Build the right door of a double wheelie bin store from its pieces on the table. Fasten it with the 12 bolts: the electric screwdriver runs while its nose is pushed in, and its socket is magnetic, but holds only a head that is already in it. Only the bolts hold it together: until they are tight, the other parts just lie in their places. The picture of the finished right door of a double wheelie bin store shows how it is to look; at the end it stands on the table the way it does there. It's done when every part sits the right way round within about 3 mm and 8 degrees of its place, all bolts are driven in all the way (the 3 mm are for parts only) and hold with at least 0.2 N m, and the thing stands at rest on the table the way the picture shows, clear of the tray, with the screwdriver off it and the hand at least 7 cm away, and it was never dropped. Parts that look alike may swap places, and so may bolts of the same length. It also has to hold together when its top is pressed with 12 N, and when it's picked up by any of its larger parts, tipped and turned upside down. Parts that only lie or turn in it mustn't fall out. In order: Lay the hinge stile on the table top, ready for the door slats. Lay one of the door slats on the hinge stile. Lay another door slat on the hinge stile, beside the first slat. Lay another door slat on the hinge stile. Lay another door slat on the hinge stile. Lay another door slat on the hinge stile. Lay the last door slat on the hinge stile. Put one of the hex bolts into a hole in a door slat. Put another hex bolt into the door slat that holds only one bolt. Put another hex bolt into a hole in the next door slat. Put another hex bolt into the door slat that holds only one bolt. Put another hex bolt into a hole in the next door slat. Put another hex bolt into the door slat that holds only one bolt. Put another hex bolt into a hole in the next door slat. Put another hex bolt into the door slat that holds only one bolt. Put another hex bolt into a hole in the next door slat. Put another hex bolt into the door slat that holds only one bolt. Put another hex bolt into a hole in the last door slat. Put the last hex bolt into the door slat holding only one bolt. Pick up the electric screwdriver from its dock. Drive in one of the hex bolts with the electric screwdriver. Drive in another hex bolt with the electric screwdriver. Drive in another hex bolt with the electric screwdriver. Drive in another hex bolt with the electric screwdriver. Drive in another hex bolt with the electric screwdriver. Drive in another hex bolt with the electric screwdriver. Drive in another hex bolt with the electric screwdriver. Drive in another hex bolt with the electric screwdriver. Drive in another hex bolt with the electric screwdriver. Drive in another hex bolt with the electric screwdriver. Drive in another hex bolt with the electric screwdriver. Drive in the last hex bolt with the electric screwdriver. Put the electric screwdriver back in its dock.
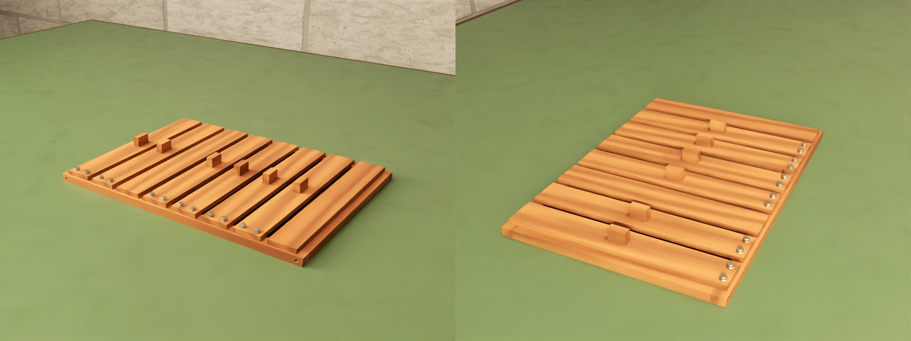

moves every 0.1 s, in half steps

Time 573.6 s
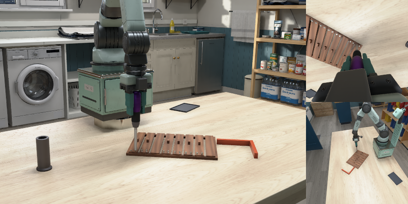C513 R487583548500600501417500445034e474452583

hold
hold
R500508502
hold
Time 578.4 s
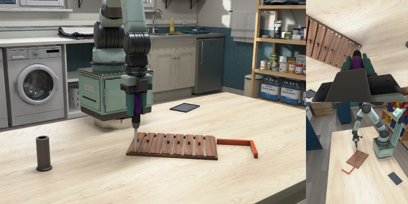C513 R488583547498600501417499445034e475453582

R522500499503500518500
R532504498505500526500
R536508496504500530500
R536510494504500530500
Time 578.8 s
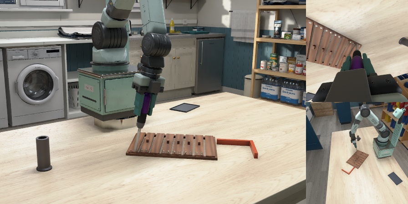C513 R494583547479598503418484445034e492457585

R537510492504500530500
R532508494503500526500
R526506495501498520500
R516500499499500510500
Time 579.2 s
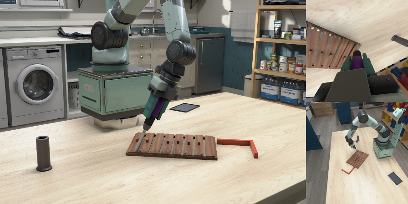C513 R501585545459591506423469444034e506466586

R506494500
R498488502500500496500
R492484502498500492500
R488482503497500482500
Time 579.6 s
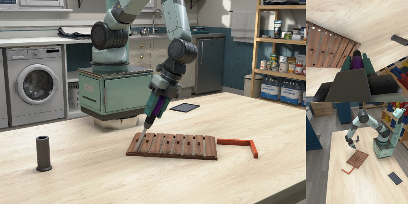C513 R501583546461592505423470444034e504464587

R484482505496500472500
R478484503496500470500
R480488503498500470500
R482492503498500472500
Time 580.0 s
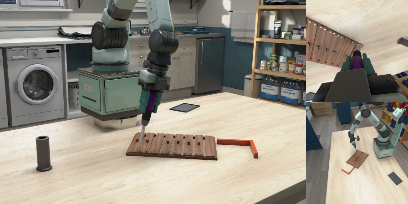C513 R497580547482598503418486445034e490455587

R484494503497500476500
R486498501497500480500
R488500501497500484500
R492500502499500490500
